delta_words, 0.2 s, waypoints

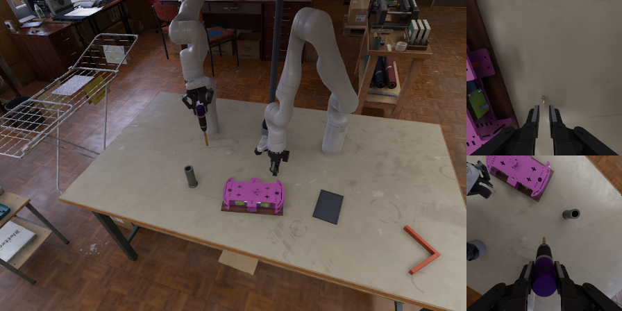R -187 621 929, 0 100 1, -93 0 -36, 31. L 123 908 826, 1 100 0, 36 0 93, 15. Camera 1712, -6 69 72, 100 8 0

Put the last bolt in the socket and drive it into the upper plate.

R up 1 close 17 L left 1 down 6 tipaway 0 close 5
